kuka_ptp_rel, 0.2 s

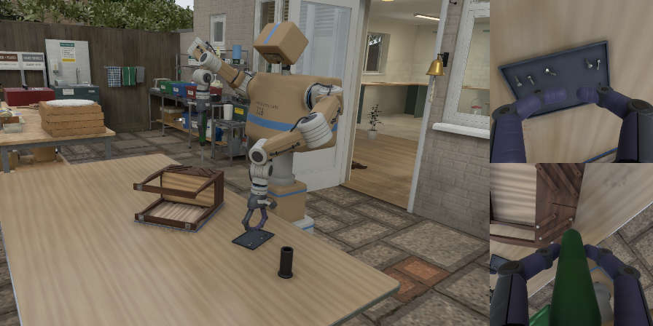R joints 129 18 -111 112 -69 30 -42, 343 -156 328, -1 -1 -100, -70 -71 1, 23, tips 0 -19 145, 0 20 146. L joints 77 37 -110 99 -61 -21 -21, 367 278 40, 11 2 -99, 98 18 11, 10, tips 0 14 130, 0 -13 131. Torso joints 553. Base. Camera 1124 1257 654, -56 -78 -28, -82 57 4

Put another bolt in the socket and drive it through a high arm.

R: GRIP(7.4)
L: PTP_REL {A1 -0.34, A2 0.14, A3 0.61, A4 0.07, A5 -0.68, A6 0.05, A7 3.27}
L: GRIP(10.7)
